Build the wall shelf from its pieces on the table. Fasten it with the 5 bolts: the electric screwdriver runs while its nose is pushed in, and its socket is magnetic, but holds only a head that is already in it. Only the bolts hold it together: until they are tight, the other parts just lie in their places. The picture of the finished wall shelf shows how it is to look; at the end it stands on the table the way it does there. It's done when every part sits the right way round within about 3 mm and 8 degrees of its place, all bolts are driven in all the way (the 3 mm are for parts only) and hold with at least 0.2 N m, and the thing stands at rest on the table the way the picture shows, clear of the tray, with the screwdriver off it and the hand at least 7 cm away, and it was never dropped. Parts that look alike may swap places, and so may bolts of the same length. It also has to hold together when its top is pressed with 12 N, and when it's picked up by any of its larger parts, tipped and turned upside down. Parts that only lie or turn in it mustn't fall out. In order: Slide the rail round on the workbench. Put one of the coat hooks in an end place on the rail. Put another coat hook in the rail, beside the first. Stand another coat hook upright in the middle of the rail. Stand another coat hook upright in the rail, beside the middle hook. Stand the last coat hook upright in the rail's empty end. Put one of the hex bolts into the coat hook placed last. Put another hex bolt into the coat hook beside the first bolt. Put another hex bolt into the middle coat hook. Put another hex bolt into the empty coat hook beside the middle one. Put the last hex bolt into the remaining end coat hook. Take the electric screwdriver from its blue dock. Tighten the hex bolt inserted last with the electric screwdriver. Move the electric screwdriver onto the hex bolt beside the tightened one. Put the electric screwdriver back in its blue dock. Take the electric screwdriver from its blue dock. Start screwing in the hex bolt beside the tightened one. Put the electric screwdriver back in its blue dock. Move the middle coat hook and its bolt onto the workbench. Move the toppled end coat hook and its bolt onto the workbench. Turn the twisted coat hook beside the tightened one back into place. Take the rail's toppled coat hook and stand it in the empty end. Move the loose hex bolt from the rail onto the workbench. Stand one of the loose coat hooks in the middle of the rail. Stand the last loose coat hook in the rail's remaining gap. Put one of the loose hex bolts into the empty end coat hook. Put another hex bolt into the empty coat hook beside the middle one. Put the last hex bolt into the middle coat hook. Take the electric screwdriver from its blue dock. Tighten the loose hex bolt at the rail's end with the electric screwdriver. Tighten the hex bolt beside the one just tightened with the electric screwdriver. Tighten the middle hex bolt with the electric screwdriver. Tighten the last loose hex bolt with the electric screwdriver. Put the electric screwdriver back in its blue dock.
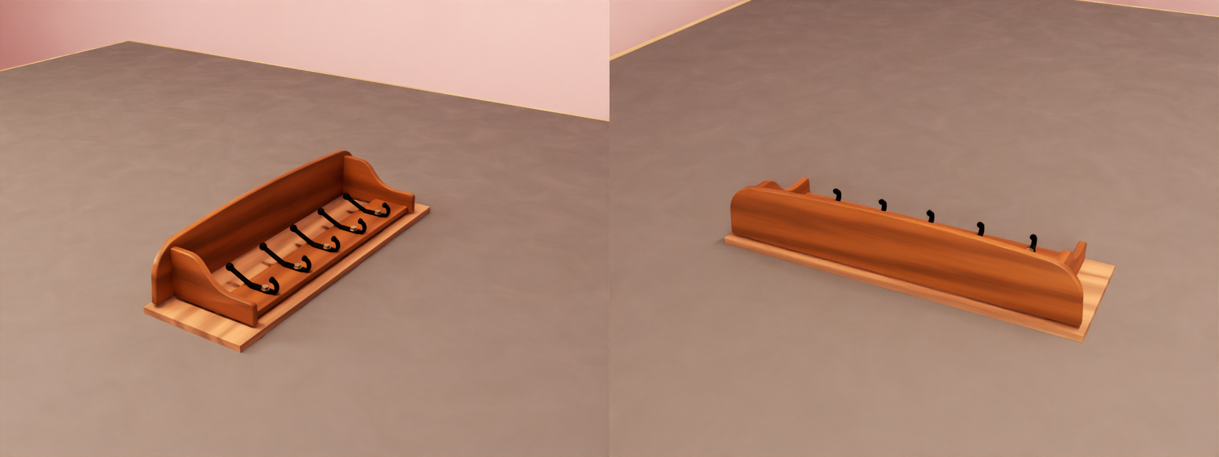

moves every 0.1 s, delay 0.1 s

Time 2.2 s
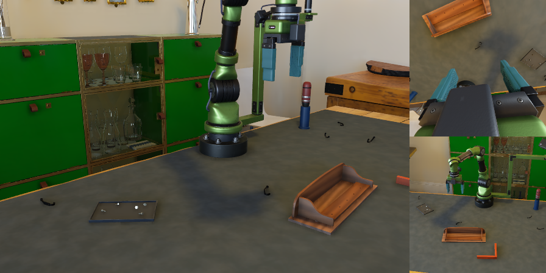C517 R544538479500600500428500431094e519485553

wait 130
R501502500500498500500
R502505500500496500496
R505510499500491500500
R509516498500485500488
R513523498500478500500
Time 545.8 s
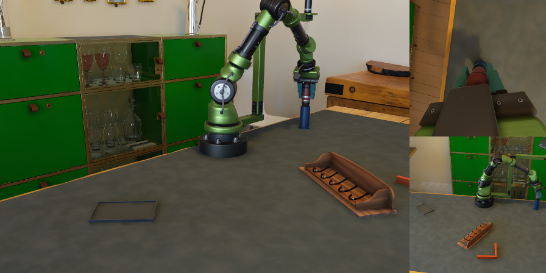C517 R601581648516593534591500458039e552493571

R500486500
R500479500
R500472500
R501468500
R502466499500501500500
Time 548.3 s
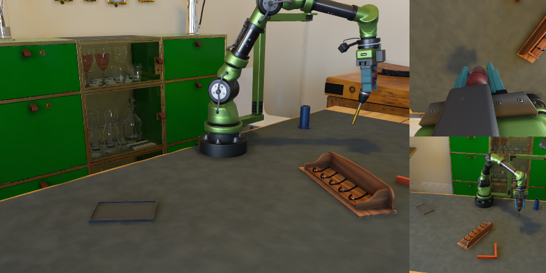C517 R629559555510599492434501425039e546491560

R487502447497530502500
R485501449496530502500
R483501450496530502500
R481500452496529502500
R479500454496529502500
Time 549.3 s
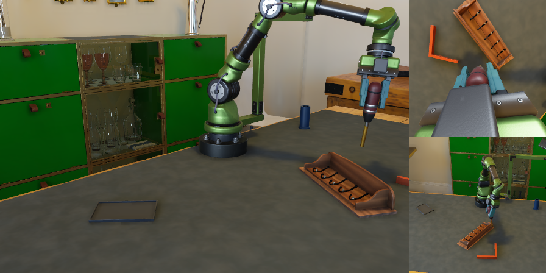C517 R608561502486597479405492530039e548494550

R471501464494527501500
R470500466493526501500
R470500469494525502500
R474503474495522502500e499505488
R478507479495518501500
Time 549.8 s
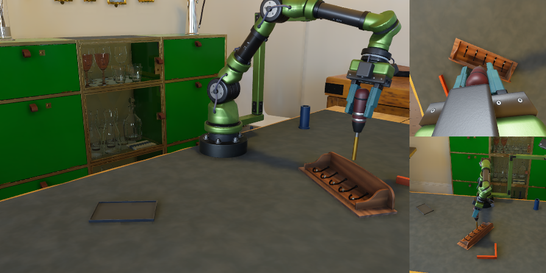C517 R592562483472594479432496573039e549497545

R483510485496514501500
R488513489498510501500
R493515493499505500500
R497515497499502500500
R499512500
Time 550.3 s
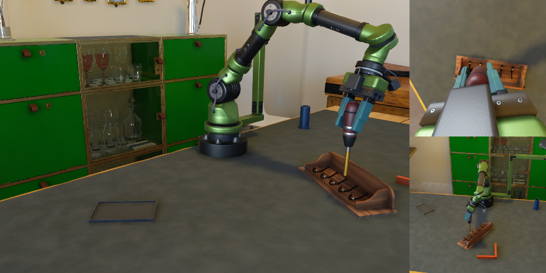C517 R585569476467593481448499585039e549499540

R500509500
R500506500
R500503500
hold
hold
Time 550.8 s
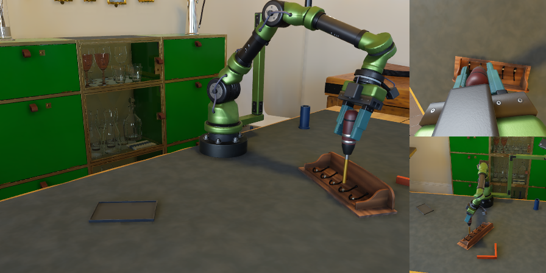C517 R585573476467592481448500585039e550500540

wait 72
R500500500
R501502500
R501504501
R501506501
R500507500
R500505500
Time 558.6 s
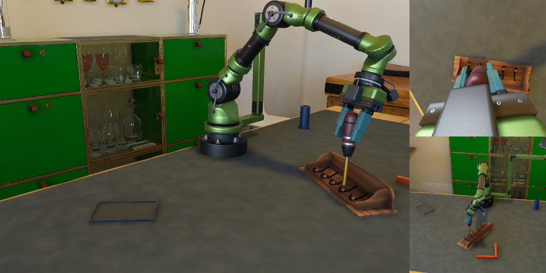C517 R585575476467592481448499585039e551500539

R500503500
hold
hold
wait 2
Re503500503
hold
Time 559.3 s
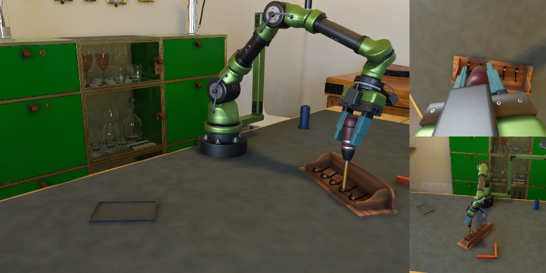C517 R585577476467592481448499585039e551501539

hold
hold
hold
R499499499
R499499499500499500500
hold
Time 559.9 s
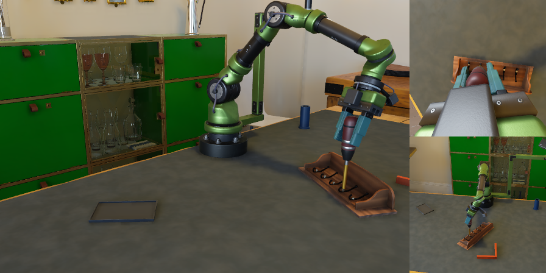C517 R585577476467592480448500585039e552501540

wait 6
R500500500
R500502500
R500503500
hold
hold
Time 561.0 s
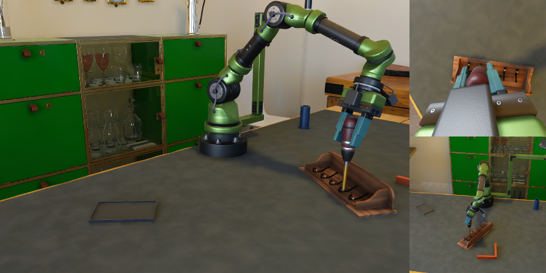C517 R585577476467592480447499585039e552501540

hold
R500500501
hold
hold
hold
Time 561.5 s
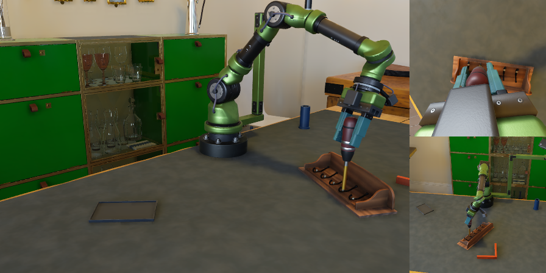C517 R585578476467592480447500585039e551501540

hold
hold
hold
hold
Re507501507
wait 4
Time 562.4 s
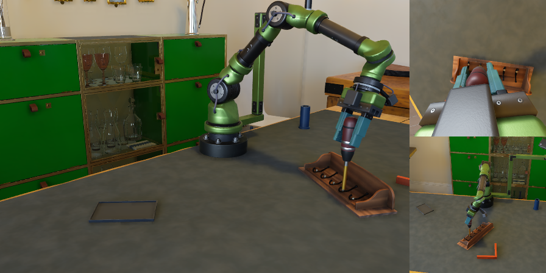C517 R585578476467592480447500585039e553501542

R500501500500498500500
R500502500500497500500
R500504500500498500500
R500505500
R500505500
R500505500
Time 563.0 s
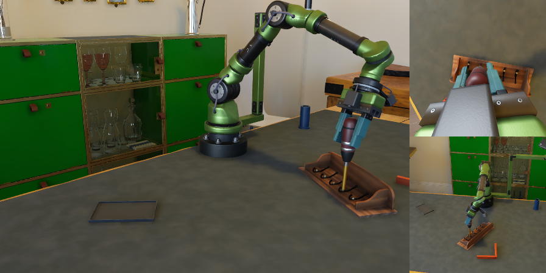C517 R585578476468592479445500583039e553501542

R500505501
hold
hold
hold
hold
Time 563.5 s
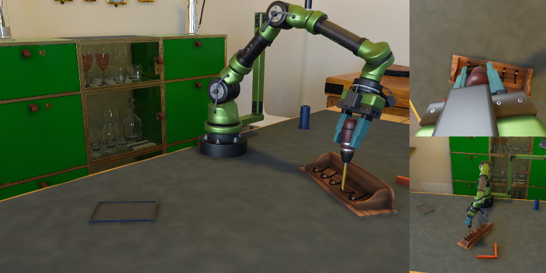C517 R585578476468592479445499583039e553501542

hold
hold
hold
Re505501504
hold
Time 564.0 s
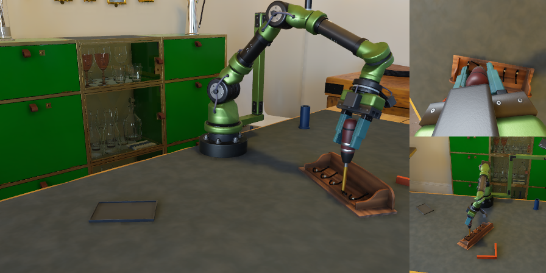C517 R585579476468592479445500583039e553501542

hold
hold
hold
hold
hold
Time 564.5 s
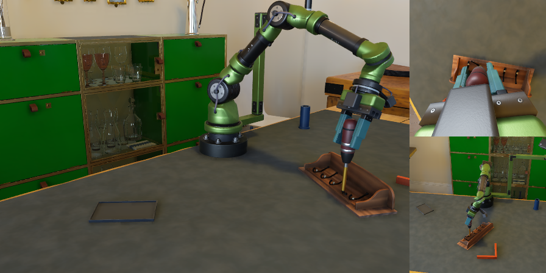C517 R585579476468592479445500583039e554501543

hold
hold
hold
hold
hold
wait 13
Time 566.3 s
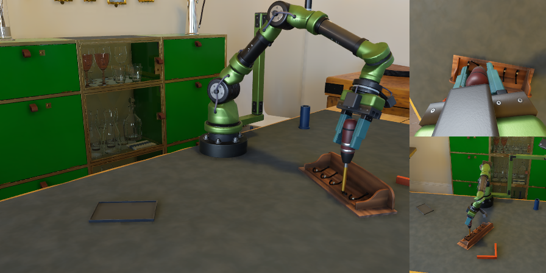C517 R585579476468592479445500583039e554501543

hold
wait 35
R499501501499500500500
R499501503497500500500
R498501507494500499500
R497502510491500498500
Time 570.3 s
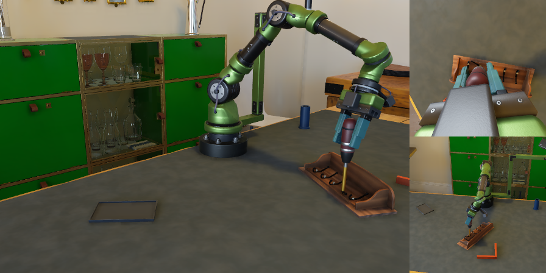C517 R585579477468592477445502583039e554500544

R496502514488500497500
R496503517486500497500
R495505519485501497500
R495506519485501497500
R495506518487500497500
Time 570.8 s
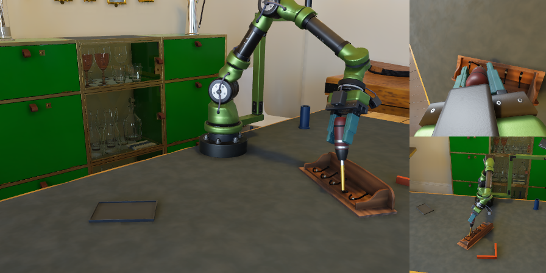C517 R583580484474585453445527579039e548492557

R496506517489501497500
R498505514490501498500
R499501508492501499500
R500496503497500499500
R501492499502500501500
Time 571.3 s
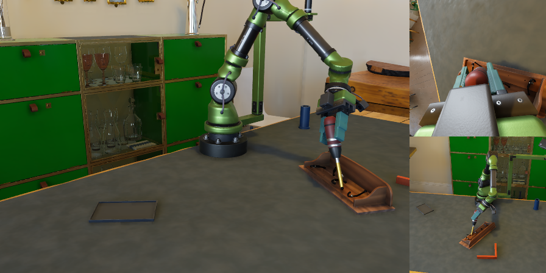C517 R581581491478575438447544573039e545490564

R501487495508501502500
R501486494512500503500
R501488496515500503500
R501490498516500503500
R501493498516500504500
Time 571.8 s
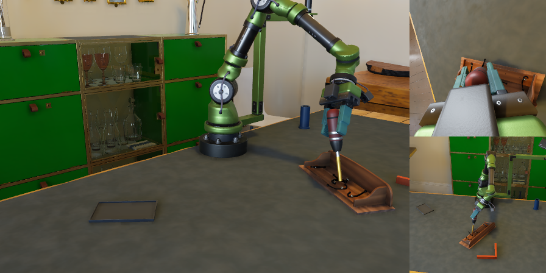C517 R581575490475584451446529579039e543489561

R501495497515500504500
R501497496513500503500
R501499496511499502500
R501500496507499502500
R501500496504500501500
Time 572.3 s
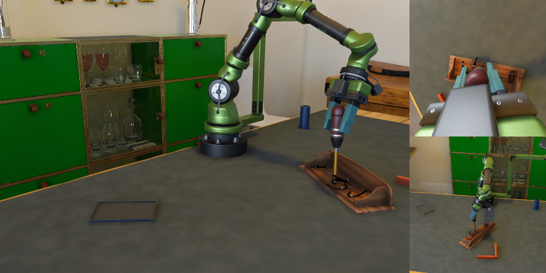C517 R582573488469592476445503583039e548493553

hold
hold
hold
hold
Re503501503
hold
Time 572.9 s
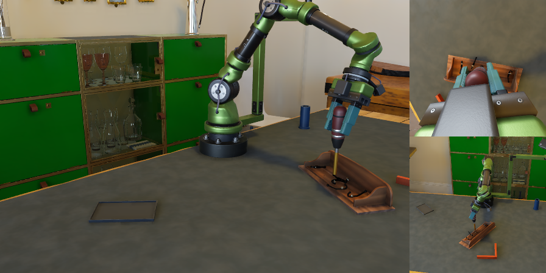C517 R582573487468592479445500583039e549494552

hold
hold
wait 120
R500497500
R500494500
R500490500
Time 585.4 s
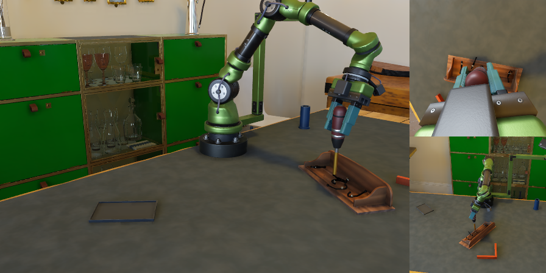C517 R582573487468592479445500583039e550494552

R501487501
R502484504502497500500
R503483507503493500500
R506485512504488500500
R509487517506483499500
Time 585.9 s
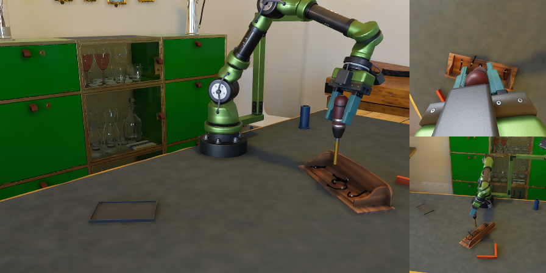C517 R583566489469593479440498580039e547493554

R512491523508478499500
R514496530509473499500
R516499535509469499500
R517500538510467499500
R518501541510466499500
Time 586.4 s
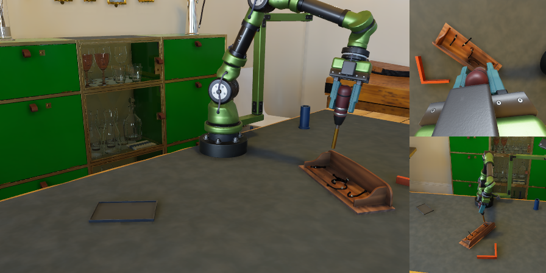C517 R589562503480596481411490544039e540488559

R517501543510466498500
R517500546509465498500
R516499549509464498500
R515499550509464498500
R514498551508463497500
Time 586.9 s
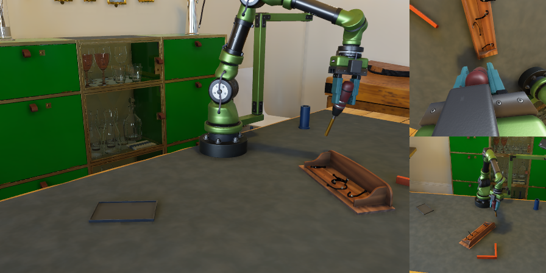C517 R598563528493599490403490476039e533485564

R513498554507463497500
R513498556507463497500
R511497557508462496500
R508496557507462495500
R506495557506462495500
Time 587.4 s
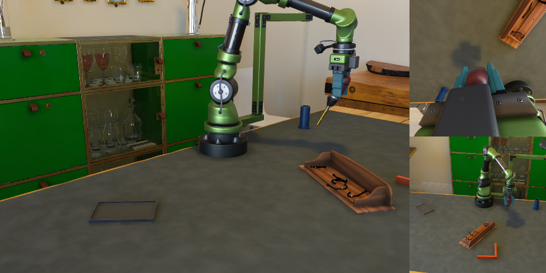C517 R605562558502600502444503417039e529484568

R505494558506462495500
R505493558507463494500
R503493558507463493500
R501493558506462492500
R499493558506462492500
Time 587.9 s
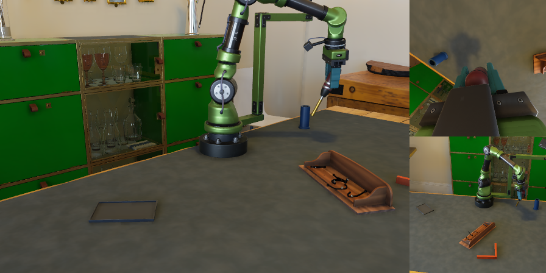C517 R607559591506598518514517402039e529484571

R497493557506463492500
R495493556506464491500
R494492553506465491500
R493493551506465491500
R492494547506466490500
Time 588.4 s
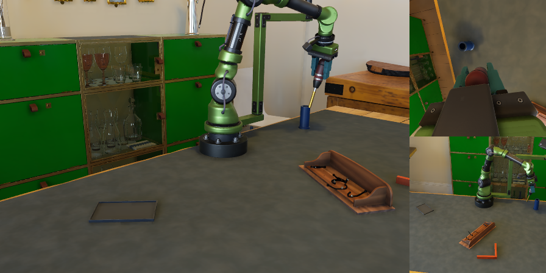C517 R605556622504595532577518439039e533485573

R492496543506469491500
R492499536506474492500
R493501528505479493500
R495502519503485495500
R497503512502490497500
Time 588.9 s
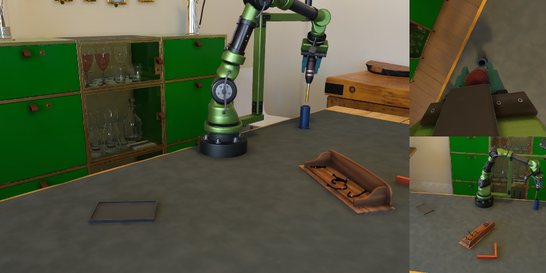C517 R600555645498590543599507490039e539487575

R499503507501495498500
R500502502501498499500
R500501500
hold
hold
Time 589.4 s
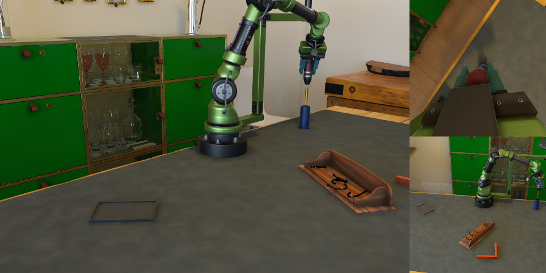C517 R599556648497589545600503501039e541488575

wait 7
R500500500
R500501499
R500504499
R500508499
R500512499
R500517499
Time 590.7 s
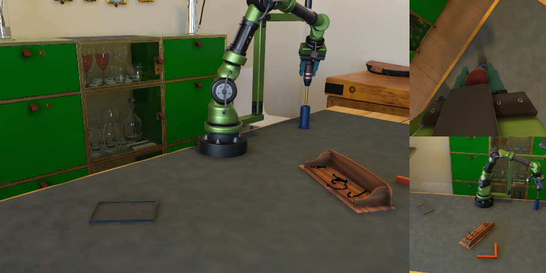C517 R599559648497589545600503500039e542488575

R500521500
R500523500
R500524500
R500523500
R500520499
